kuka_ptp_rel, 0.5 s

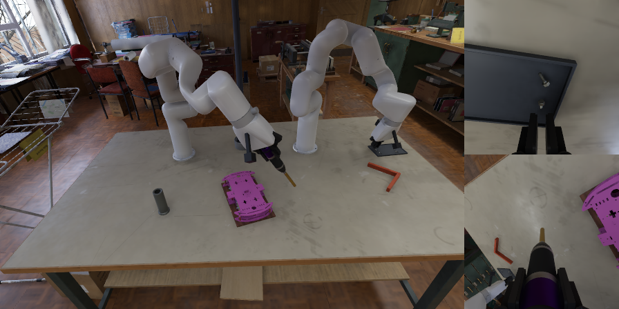R joints 16 19 21 91 24 60 45, 517 88 291, -9 50 -86, -36 -82 -45, 31. L joints -46 5 -27 147 -22 40 -42, 115 669 42, -30 -7 -95, 23 -97 -1, 8. Camera 1165 10 724, -83 -6 -55, -2 100 -8

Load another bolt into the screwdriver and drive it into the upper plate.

R: GRIP(0.0)
L: PTP_REL {A1 0.82, A2 3.70, A3 0.76, A4 -2.12, A5 -0.04, A6 1.05, A7 1.16}
L: GRIP(9.0)
